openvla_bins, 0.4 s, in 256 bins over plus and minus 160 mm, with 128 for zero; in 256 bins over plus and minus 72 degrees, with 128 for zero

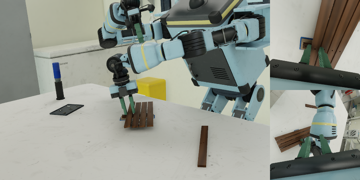R 25 -215 1382, 23 84 -49, -15 -47 -87, 28. L -23 87 1383, 24 94 23, 97 -21 -12, 23. Base. Camera 453, -8 -97 -24

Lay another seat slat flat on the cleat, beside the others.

128 128 128 128 128 128 64 128 128 128 128 128 128 89 128 128 128
